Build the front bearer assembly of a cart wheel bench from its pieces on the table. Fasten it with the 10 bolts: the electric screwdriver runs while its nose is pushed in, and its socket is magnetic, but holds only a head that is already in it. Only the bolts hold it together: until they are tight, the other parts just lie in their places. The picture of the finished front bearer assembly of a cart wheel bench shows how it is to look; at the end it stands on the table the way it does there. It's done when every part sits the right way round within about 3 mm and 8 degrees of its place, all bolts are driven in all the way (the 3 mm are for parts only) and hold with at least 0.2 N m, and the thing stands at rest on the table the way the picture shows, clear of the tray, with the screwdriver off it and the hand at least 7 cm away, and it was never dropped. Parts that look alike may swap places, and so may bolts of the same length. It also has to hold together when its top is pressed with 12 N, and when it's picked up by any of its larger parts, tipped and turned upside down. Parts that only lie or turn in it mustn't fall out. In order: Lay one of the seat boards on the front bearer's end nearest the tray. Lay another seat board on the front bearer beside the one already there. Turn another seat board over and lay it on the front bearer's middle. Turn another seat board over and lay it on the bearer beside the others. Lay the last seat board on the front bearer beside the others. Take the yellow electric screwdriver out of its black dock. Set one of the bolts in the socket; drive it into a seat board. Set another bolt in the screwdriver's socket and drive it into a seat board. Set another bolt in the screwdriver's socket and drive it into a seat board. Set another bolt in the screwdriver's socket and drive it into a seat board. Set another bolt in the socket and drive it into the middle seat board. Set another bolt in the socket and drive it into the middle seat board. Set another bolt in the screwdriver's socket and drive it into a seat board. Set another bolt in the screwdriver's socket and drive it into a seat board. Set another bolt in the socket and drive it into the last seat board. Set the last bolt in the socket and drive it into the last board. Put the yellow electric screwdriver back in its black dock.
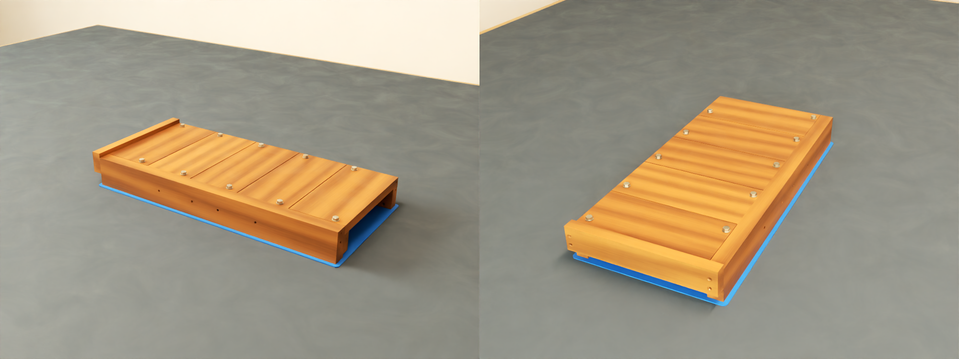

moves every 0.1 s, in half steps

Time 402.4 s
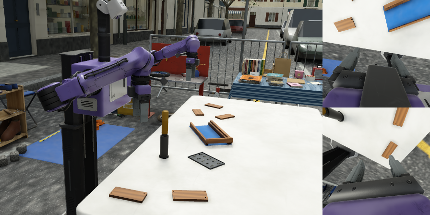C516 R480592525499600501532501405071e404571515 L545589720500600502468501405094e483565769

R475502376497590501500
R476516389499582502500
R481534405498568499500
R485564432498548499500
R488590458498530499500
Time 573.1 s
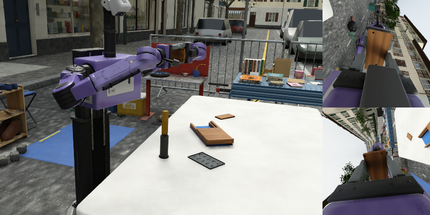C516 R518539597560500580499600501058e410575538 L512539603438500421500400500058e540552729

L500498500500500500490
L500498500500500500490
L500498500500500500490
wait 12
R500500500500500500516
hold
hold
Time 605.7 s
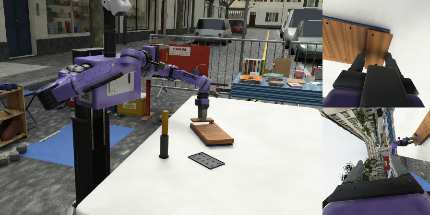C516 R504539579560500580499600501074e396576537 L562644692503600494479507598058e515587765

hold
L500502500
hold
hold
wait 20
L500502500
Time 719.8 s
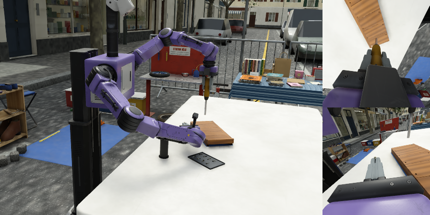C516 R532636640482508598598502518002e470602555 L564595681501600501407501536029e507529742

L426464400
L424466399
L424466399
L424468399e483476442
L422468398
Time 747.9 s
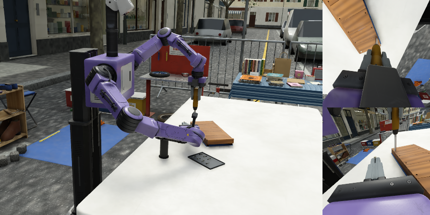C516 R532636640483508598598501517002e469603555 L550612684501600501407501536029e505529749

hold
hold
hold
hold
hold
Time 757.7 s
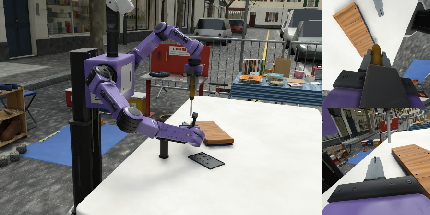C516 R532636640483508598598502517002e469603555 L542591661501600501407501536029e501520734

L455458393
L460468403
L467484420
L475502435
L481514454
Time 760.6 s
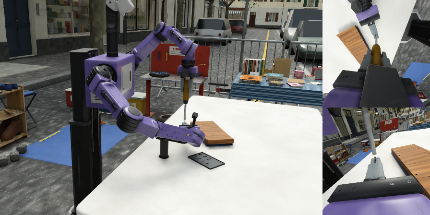C516 R532636640483508598598502517002e469603555 L532591639501600501407501536029e499520715

L497514503
L497512501
L500510500
L500508500
L502510501
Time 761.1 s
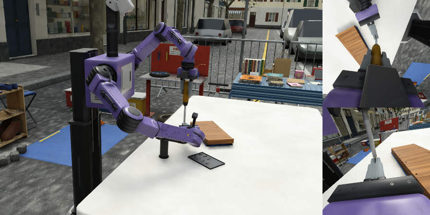C516 R532636640483508598598502517002e469603555 L532593639501600501407501536029e500520715

L499510502
L499510502
L499510502
hold
L499506502
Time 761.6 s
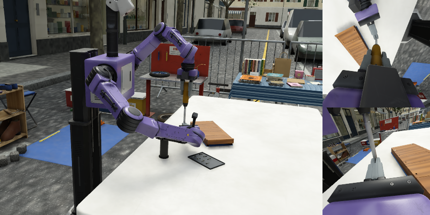C516 R532636640483509598598502517001e469603555 L532594639501600501407500536029e500521715

L499502502
L499498502
L499496502
hold
L502498501
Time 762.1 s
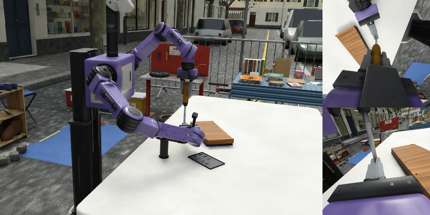C516 R532636640483508598598502517002e469603555 L532594640501600501407501536029e500520715

hold
hold
hold
hold
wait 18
R500498500500498500514
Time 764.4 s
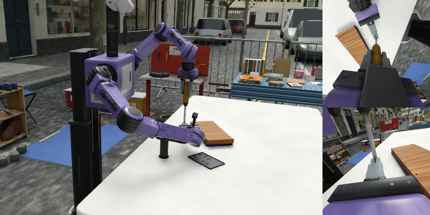C516 R532636640483508598598502517004e469603555 L532594640501600501407500536029e500521715

R500498500500498500508
hold
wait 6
R498500499
R498500493 L497492501
R501500484 L497484501
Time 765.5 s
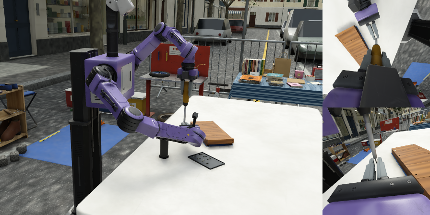C516 R532636640482508598598502518010e469603555 L532594640501600501407500536029e500521715

R506500468495502503500 L504476506
R513500454487502506500 L515470513
R520504439473502512500 L533474528e510504522
R526508428456504519500 L550486546
R529512423439508526500 L567498564
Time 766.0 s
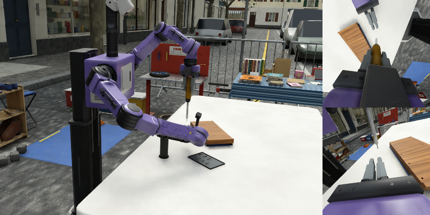C516 R535636629482520596598510516010e469597552 L537589643501600501407501536029e501520718

R532514422429514531500 L578506576
R534514421422518531500 L584510583
R536512417420524531500 L586512583
R538512416420528526500 L588510584
R538512416419532524500 L589512582e526534536
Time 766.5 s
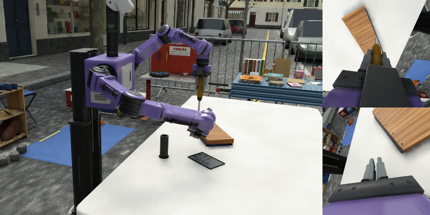C516 R542639612485565575593534489010e472582549 L555591660501600501407500536029e505525727

R541512414420536520500 L591510581
R539510412419540516500 L591514582
R538510409420542512500 L587516581
R537508407422544506500 L576522576
R533510412428542502500 L560526562
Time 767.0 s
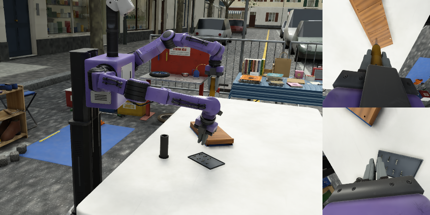C516 R551641593491595530579525444010e477570553 L574595677501600501407500536029e511533733

R529516423435538498500 L541532543
R523526442451530496500 L524532525
R514538463467520498500 L511526510
R507542479482510498500 L503518503
R502538492 L500508500
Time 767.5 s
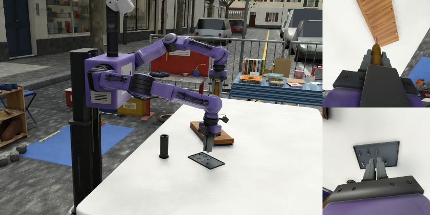C516 R556647581496600498566501425010e481567557 L580601683501600501407501536029e513537734

R501528498
hold
hold
hold
hold
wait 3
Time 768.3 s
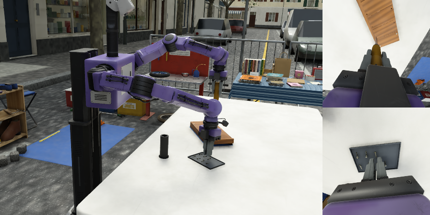C516 R556650581496600497566500425010e482569558 L580602683501600501407501536029e513537734

hold
hold
hold
hold
hold
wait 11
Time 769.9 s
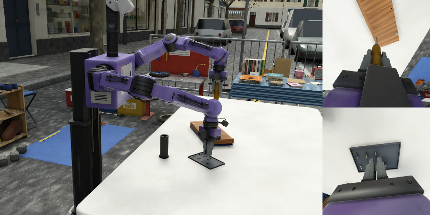C516 R556650581496600497566500425010e482569558 L580602683501600501407501536029e513537734

hold
hold
hold
hold
hold
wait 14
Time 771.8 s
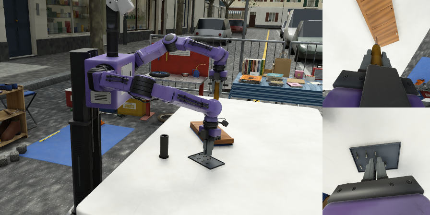C516 R556650581496600497566500425010e482569558 L580602683501600501407501536029e513537734

hold
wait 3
R500502500 L500500500
R500504500 L499504502
R500510500 L499508502
R501516503 L499514504
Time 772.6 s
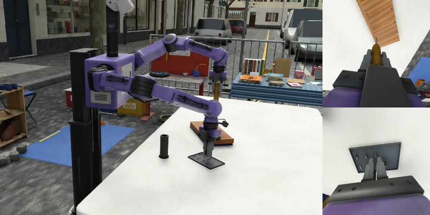C516 R556651581496600497566500425010e482569558 L580603683501600501407501536029e513537734

R503522503500498500500 L501516504
R503524503 L501516503
R502522501 L501514503
R500516500 L499510502
R500512500 L497508501
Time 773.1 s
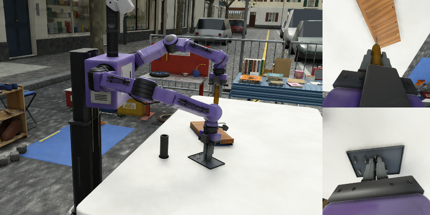C516 R556656581496600497566500425010e483571559 L580606684501600501407501536029e514538734

R500506500 L498506499
R498504499 L498506499
hold
R500502500 L500506500
hold
R502500501500500500490
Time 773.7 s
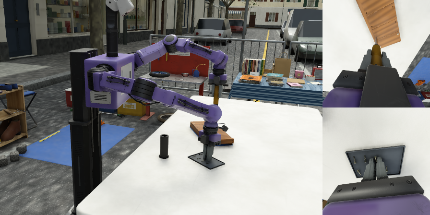C516 R556657581496600497566500425010e483572559 L580607684501600501407501536029e514538734

hold
hold
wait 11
L500502500
L500500500
L500496500
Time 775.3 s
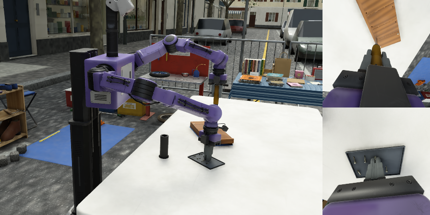C516 R556657581496600497566500425002e483572559 L580607684501600501407501536029e514538734

L500490500
L500484500
L500478500
L500480500
L500484500
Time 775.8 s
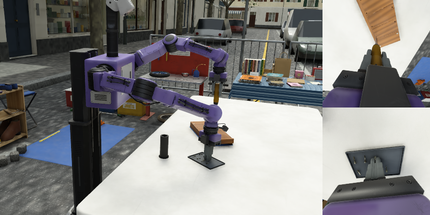C516 R556657581496600497566500425002e483572559 L580604684501600501407501536029e514537734

hold
hold
hold
hold
hold
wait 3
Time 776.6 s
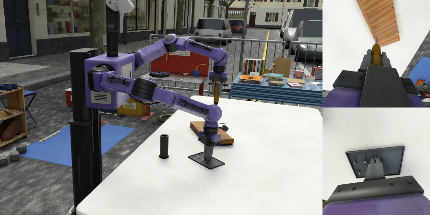C516 R556657581496600497566500425002e483572559 L580603684501600501407501536029e513537734

hold
hold
hold
hold
hold
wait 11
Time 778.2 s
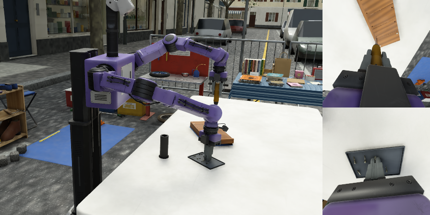C516 R556657581496600497566500425002e483572559 L580603684501600501407501536029e513537734

hold
hold
hold
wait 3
L498500499e503506505
L498504499
